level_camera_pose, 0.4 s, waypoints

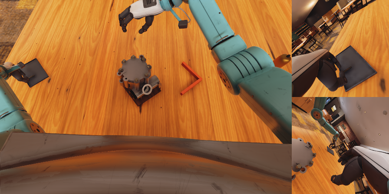R -47 374 439, -39 91 16, -91 -37 -18, 48, tips 15 16 124, 21 78 125, 4 79 125. L -575 575 353, 7 99 7, 70 0 -71, 5, tips 18 -33 106, 18 -61 108, 7 -43 74. Base. Head 3 66. Camera 594, 0 92 40, 100 0 0
R488593360461591516409463482048t500500500i500500500m500500500 L356644338507599507570500429005t500500500i500500500m500500500 B500500500 E500500

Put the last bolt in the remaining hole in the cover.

L357649338507600507571500430005i501500500m500500499
